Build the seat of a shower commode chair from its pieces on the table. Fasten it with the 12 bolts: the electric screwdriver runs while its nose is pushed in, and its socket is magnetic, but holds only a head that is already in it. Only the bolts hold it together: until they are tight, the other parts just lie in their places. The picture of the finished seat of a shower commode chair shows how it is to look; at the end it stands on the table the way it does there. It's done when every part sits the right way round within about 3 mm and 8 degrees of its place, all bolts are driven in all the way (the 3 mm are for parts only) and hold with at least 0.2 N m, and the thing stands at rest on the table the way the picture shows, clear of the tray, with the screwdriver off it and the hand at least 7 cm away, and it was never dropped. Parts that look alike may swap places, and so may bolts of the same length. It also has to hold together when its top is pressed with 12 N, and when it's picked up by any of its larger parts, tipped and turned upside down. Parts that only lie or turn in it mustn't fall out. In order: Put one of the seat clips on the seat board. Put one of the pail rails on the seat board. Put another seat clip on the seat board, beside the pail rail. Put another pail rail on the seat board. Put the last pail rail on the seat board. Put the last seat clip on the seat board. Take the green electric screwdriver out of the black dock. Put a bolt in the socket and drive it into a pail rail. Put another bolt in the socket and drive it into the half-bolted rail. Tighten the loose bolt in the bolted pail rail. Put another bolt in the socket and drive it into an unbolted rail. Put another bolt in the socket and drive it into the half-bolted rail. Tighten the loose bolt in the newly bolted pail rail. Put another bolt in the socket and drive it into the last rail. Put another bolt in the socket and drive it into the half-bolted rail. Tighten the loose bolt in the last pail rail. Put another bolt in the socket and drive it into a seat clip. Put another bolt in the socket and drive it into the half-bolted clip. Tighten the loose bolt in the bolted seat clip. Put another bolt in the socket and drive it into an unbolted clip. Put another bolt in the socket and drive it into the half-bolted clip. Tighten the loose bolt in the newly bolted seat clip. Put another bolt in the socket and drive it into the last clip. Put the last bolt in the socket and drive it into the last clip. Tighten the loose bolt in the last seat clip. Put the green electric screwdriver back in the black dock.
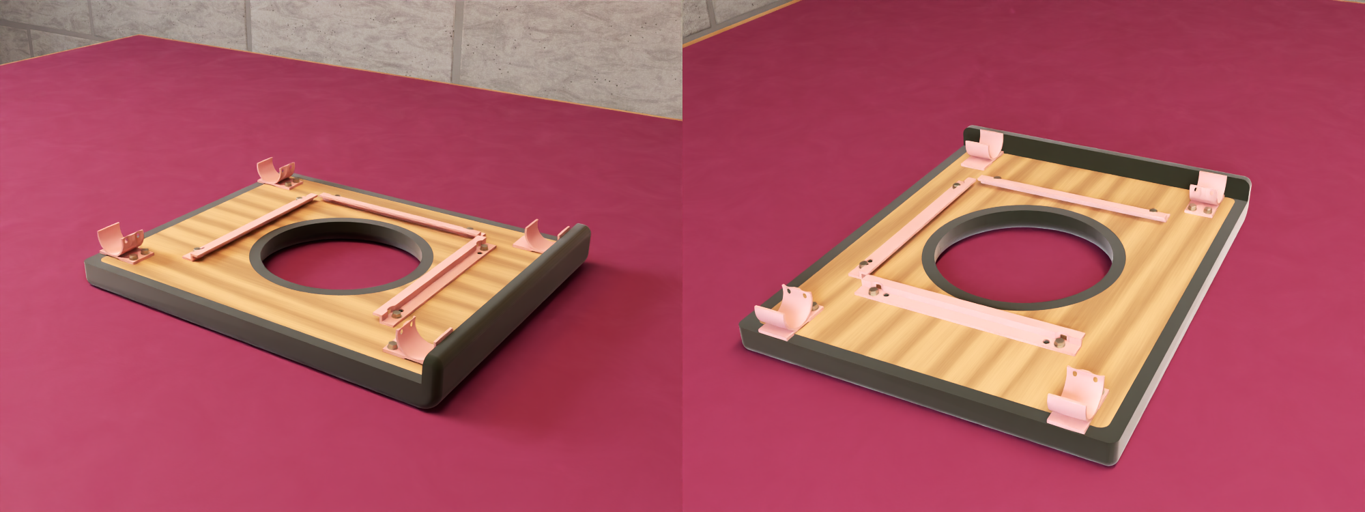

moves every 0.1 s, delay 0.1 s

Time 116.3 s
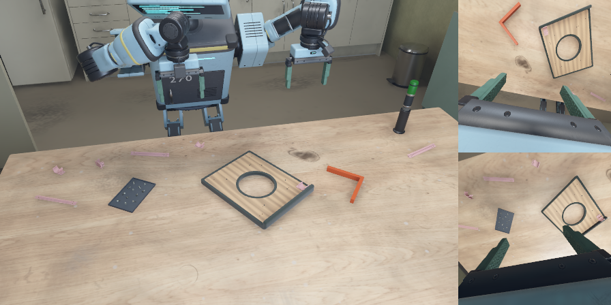C537 R462634500501600500598499518110e396613520 L560633518500600500402500482110e582590591

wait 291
R500500500500500500460 L500500500500500500460
R496502500500502500460 L500500500500500500460
R491505499500505500460e487495502 L500500500500500500460
R480511496500509500460e473491504 L500500500500500500460
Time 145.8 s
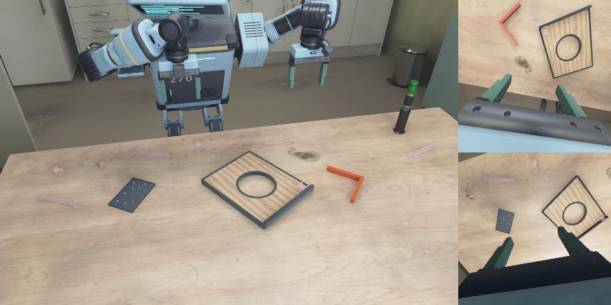C537 R460636499500600500599500513069e394613521 L560633518500600500402500482069e582591591

R468517494500515500460e461489507 L500500500500500500468
R461523492500519500467e455489511 L499500500
R460527491500520500500e457496511
R460525491500521500500
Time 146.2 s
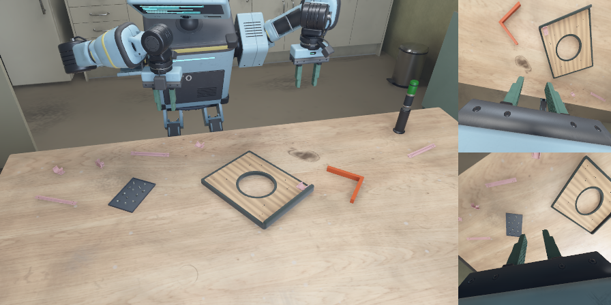C537 R446645496500600499599500489028e376609524 L560633518500600500402500482044e582591591

R459524492500521500500
R458525492500521500500
R458525492500521500500e465512512
R458525492500521500500
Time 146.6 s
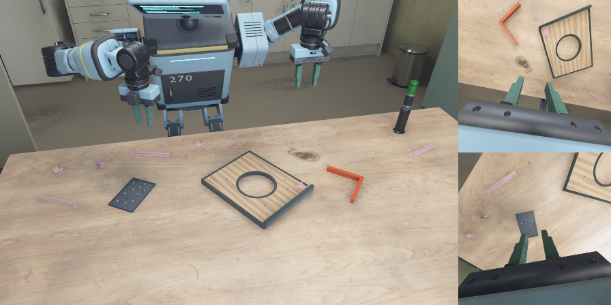C537 R428655492500600499591499459028e361615528 L560633518500600500402500482044e582590591

R458525493500521500500
R459525492501521500500
R460525491500521500500
R459525490500521500500
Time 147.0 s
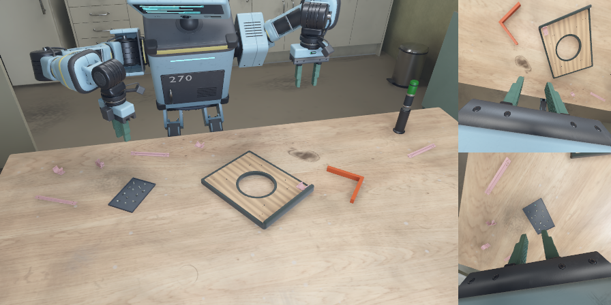C537 R408668488501600500571499429028e348621534 L560633518500600500402500482044e582590591

R459525489500521500500
R458525489500521500500e480510515
R458525490500521500500
R457526491500521500500
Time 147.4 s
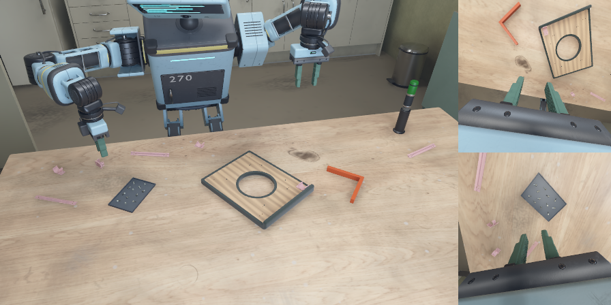C537 R390679483501600500545500411028e339626541 L560633518500600500402500482044e582590591

R457527492500521500500
R457527493500521501500
R457526493499521501500
R457524493499521500500
